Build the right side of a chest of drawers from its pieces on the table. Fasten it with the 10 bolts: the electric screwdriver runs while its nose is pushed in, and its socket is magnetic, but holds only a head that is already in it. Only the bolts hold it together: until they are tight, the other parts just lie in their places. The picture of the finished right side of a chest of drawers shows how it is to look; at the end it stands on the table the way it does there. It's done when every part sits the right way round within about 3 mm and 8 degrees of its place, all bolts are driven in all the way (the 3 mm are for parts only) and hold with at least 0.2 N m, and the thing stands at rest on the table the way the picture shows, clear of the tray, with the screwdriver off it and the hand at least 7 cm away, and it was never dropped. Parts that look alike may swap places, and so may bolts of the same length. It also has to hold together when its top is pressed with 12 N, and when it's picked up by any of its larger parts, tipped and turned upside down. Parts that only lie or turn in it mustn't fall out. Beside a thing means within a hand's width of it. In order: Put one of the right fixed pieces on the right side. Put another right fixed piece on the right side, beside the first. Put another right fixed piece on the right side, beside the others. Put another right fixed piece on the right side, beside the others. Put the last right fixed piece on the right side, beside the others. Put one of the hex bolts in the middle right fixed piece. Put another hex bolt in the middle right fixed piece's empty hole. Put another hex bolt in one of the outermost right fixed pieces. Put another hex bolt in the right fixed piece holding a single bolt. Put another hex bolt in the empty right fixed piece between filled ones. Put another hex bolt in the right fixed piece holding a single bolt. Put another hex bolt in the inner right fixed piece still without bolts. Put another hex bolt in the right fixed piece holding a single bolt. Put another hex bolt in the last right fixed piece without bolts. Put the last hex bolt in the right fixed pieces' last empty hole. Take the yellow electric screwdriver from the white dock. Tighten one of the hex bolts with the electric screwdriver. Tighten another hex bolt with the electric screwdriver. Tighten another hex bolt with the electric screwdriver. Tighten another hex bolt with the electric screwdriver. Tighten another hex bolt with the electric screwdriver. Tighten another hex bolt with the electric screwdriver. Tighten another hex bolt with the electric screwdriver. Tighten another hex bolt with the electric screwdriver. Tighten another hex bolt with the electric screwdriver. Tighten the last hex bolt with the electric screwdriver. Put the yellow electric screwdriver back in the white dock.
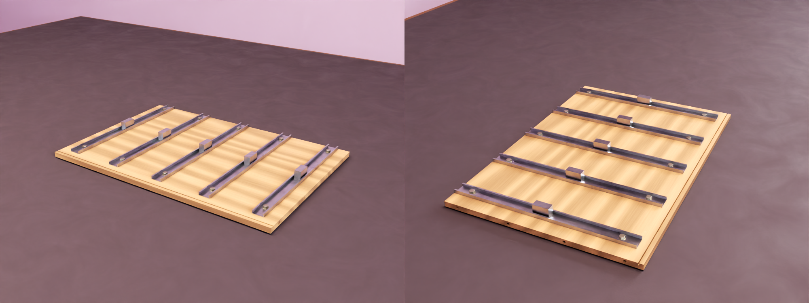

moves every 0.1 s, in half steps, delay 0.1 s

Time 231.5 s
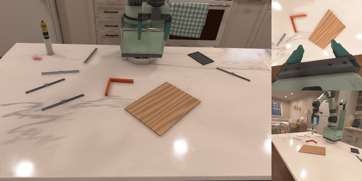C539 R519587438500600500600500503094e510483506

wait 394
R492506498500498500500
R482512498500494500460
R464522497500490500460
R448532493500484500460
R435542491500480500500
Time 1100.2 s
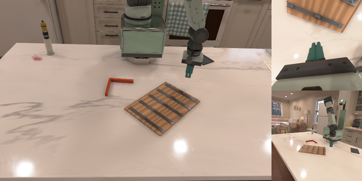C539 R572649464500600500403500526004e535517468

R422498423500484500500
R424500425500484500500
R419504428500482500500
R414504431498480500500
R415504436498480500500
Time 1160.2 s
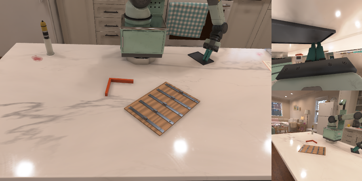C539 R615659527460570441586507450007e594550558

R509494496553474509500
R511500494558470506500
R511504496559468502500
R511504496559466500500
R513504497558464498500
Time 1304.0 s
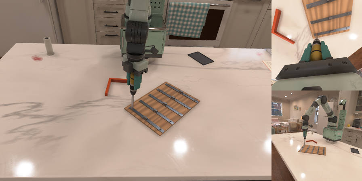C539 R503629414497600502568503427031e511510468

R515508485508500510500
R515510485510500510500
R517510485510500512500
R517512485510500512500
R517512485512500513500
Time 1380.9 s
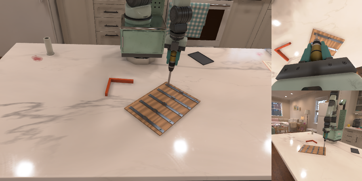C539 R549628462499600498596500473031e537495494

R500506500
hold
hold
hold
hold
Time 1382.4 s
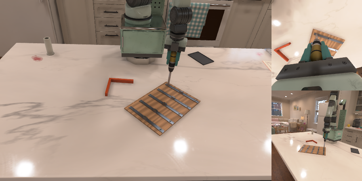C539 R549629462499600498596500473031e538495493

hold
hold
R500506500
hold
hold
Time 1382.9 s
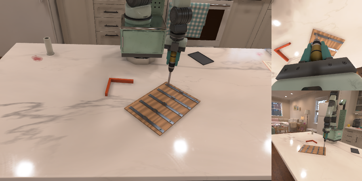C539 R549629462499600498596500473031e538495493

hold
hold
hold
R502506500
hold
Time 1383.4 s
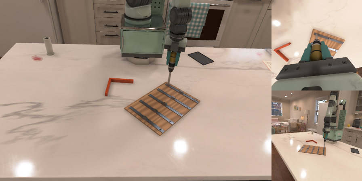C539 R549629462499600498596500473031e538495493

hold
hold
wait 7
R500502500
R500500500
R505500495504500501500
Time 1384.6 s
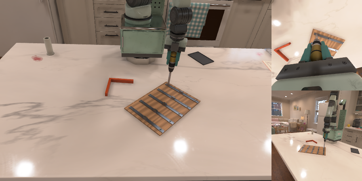C539 R549629462499600498596500473031e538495493

R513502488507500506500
R517504485509500508500
R517504485507500507500
R517504485509500508500
R519506486508500510500e533526490
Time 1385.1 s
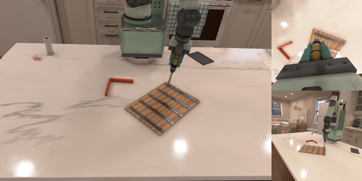C539 R552629459491599507596511473031e543498492

R519508486511500508500
R519508486510500510500
R517508485511500508500
R517506487511500508500
R515508489511502508500
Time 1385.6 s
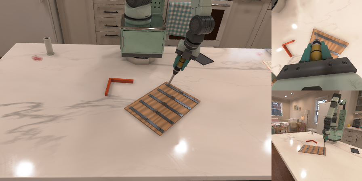C539 R556630455479596519594526476031e551506488

R514508491511500508500
R510508492509500508500
R509506496507500506500
R505504497
R502500500502502500500
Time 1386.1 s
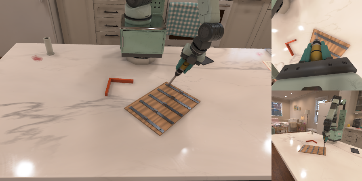C539 R559631452471592527591535478031e556513484

R502496500
R502488500500500498500
R505478495497498493500
R508474489490498488500
R516472481485498483500
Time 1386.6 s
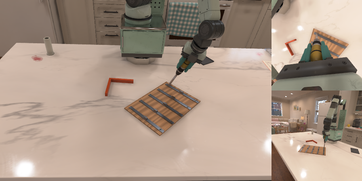C539 R559628452474593525592532478031e555512485

R524472474480496479500
R531476470478496477500
R536482465478496477500
R541492459482494480500
R546498454485494485500
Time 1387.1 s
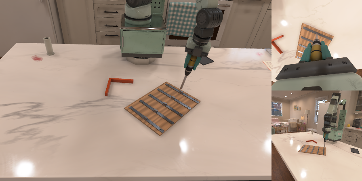C539 R567622444492600506597509477031e549503489

R543502452490494490500
R540504455493496493500
R534502466
R522502480498498498500
R512500490
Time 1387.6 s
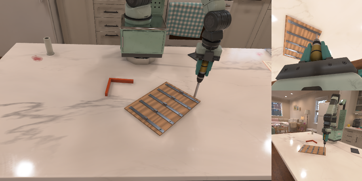C539 R577623433500600499598500481031e550507485

hold
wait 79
R500500500
R500504500
R500508500
R500508500
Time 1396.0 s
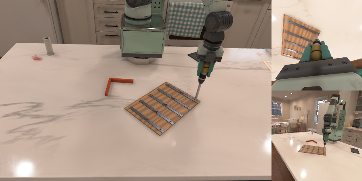C539 R578624432500600499598500481031e551509485

R500508500
R500508500
R500508500
R500508500
R500508500
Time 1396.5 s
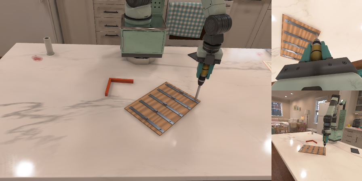C539 R578626432500600498598500481031e551510484

R500508500
R500508500
R500510500
hold
hold
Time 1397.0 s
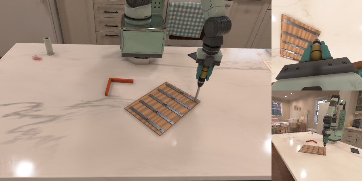C539 R578628432500600499598500481031e552511483

hold
hold
hold
hold
R500508500
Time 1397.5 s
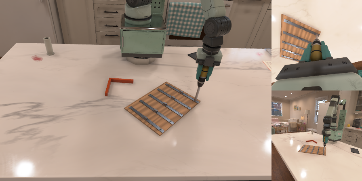C539 R578628432500600499598500481031e552511483

hold
hold
hold
hold
hold
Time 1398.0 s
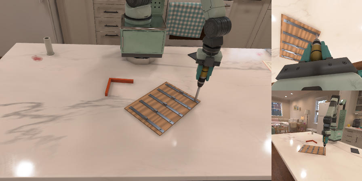C539 R578629432500600499598500481031e552511483

hold
R500508500
hold
hold
hold
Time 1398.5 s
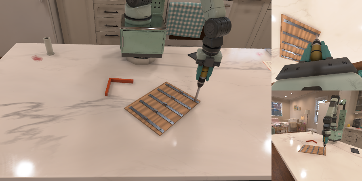C539 R578629432500600499598500481031e552512482

hold
hold
hold
R498508500
hold
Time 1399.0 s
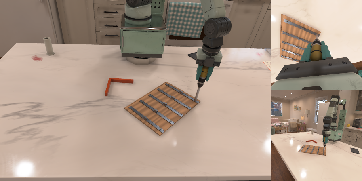C539 R578629432500600499598500481031e552512482

hold
hold
hold
R500508500
hold
hold
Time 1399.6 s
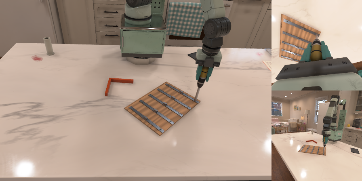C539 R578629432500600499598500481031e552512482

hold
hold
hold
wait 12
Re493502493
hold
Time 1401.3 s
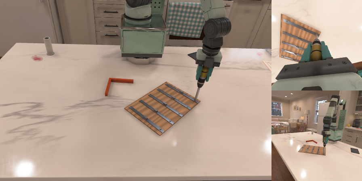C539 R578629432500600499598500481031e552512482

hold
hold
R500508502
hold
hold
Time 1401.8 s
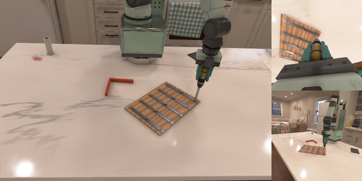C539 R578629432500600499598500481031e551512482

hold
hold
hold
hold
hold
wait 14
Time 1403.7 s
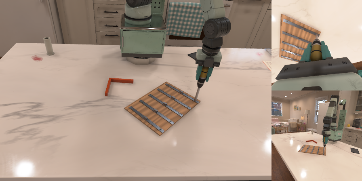C539 R578629432500600499598500481031e551512482

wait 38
R500506500
R500502500
R502500498
R505502495502500502500
R510504492505500507500
R515506489507500507500
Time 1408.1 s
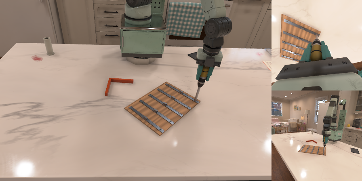C539 R579629431499600500598501481031e551512481

R515506485508500510500
R515506485510500510500
R516504483510500510500
R518506483510500510500
R518506483510500510500
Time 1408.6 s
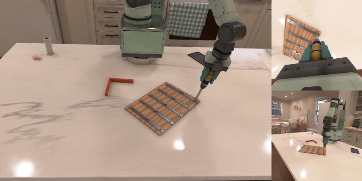C539 R582629428487599511597514482031e557522477

R518508483510500510500
R515508485510500510500
R513508484510500510500
R511508486509500508500
R508508489507500507500
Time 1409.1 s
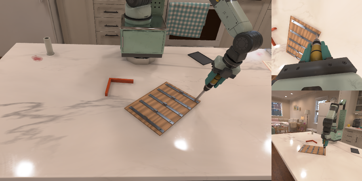C539 R586630424476594523595528485031e562537472

R506504493505500507500
hold
R498498498
R495488497498500498500
R489478496495500495500
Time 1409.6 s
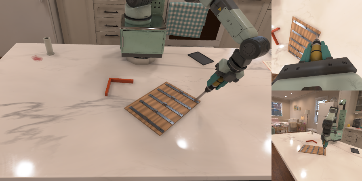C539 R588631422472592527593533486031e563546469

R469466494484500487500
R446462493476500479500
R426468491471500472500
R422478490472500470500
R438488495476500477500
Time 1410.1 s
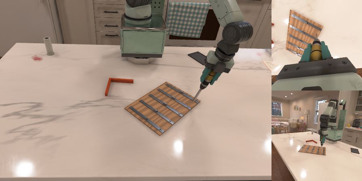C539 R577624421487599511597515482031e553521475

R461496500485500485500
R480500500491500492500
hold
hold
hold
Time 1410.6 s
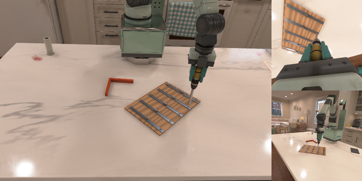C539 R567622420500600498598500481031e543510478

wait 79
R500504502
R500508502
R500514502
R500514502
R500512502
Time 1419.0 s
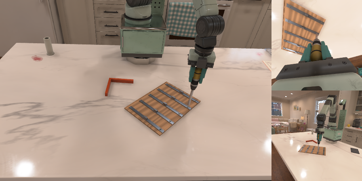C539 R567624420500600498598500481031e544511477

R500508502
hold
hold
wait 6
R500500500
R500504500
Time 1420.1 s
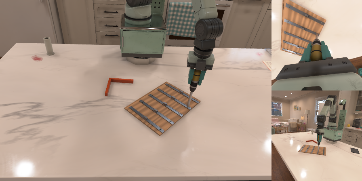C539 R567627421500600498598500481031e544512477

R500508500
R500508500
R500508500
R500510500
hold
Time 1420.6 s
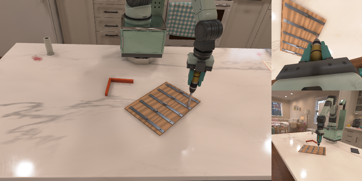C539 R567628421500600498598500481031e544513476

hold
hold
hold
hold
R500506500
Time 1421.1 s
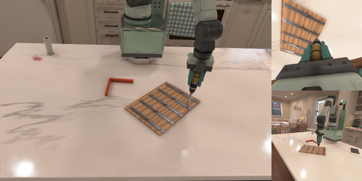C539 R567628421500600498598500481031e544513476

R500508500
hold
hold
hold
hold
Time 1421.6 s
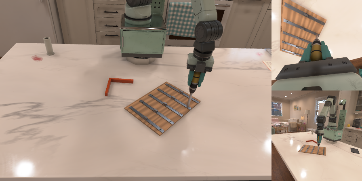C539 R567629420500600498598500481031e544513476

hold
hold
hold
R500506500
R500508500
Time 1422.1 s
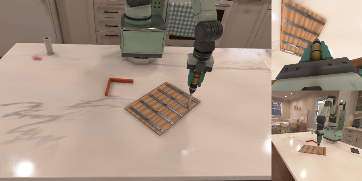C539 R567629420500600498598500481031e544513476

hold
hold
hold
hold
hold
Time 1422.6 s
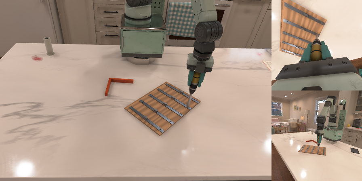C539 R567629420500600498598500481031e544513475

hold
R500508502
hold
hold
hold
R500506500
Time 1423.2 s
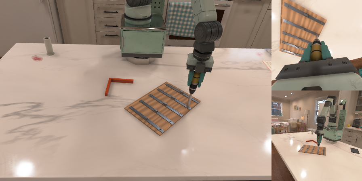C539 R567629420500600498598500481031e544513475

hold
hold
hold
hold
hold
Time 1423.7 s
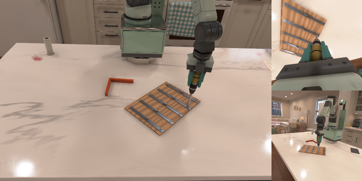C539 R567629420500600498598500481031e544513475

hold
R500508500
hold
hold
R500506502
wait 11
R500506500
R500504500
R500502498500500500500
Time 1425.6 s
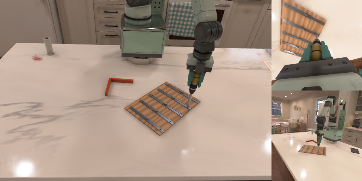C539 R567629420500600498598500481031e544513475

R506502493503500505500
R511504488507500507500
R513506486509500508500
R515506485508500510500
R516508483508500510500
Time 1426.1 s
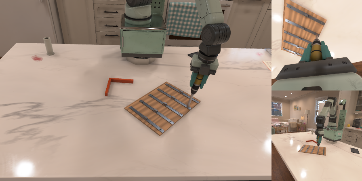C539 R569629418493600505598507481031e547518473

R516508483510500510500
R518508483510500510500
R517510485510500512500
R518510483510500510500
R516510483510500510500
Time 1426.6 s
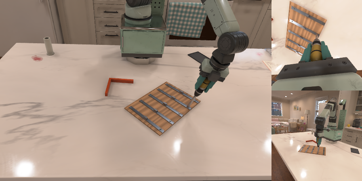C539 R573629414480596518596523483031e553531468

R515512485508500510500
R513510488507500507500
R510508490507500506500
R506506493505500505500
hold
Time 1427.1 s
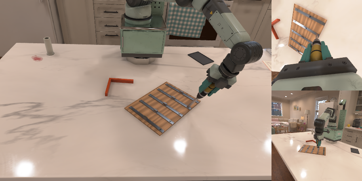C539 R576631411471592527593533486031e556549463

R498498500
R494488499496500497500
R484476497493500493500
R464466495486500487500
R448466495480500479500
